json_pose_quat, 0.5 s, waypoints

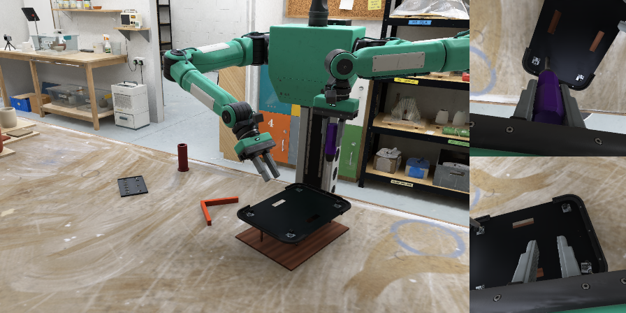R 650 107 195, 24 68 -69, 94 -35 -1, 26. L 546 239 292, 0 0 -100, -6 -100 0, 29. Base. Camera 1539 509 650, -80 -47 -38, -51 86 1
{"right": {"position": [0.650, 0.107, 0.195], "rotation": [0.231, -0.755, -0.524, -0.321], "gripper": 0.026}, "left": {"position": [0.546, 0.239, 0.292], "rotation": [0.000, 0.999, -0.032, 0.002], "gripper": 0.029}, "base": [0.000, 0.000, 0.000]}

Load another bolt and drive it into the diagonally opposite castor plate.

{"right": {"position": [0.673, 0.091, 0.198], "rotation": [0.099, -0.908, -0.317, -0.255]}, "left": {"position": [0.525, 0.261, 0.265], "rotation": [-0.001, 0.999, -0.032, 0.000], "gripper": 0.019}}
